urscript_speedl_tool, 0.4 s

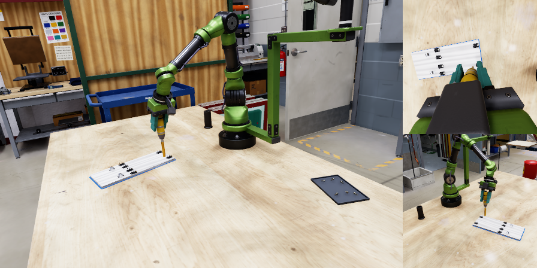R -196 319 1039, -28 91 32, 77 1 64, 33. Camera 473, -3 33 94, 100 8 0

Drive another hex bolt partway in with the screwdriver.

speedl(in_tool([0.008, 0.048, 0.005, 0.00, 0.00, 0.00]), a=5)
rq_move(255)
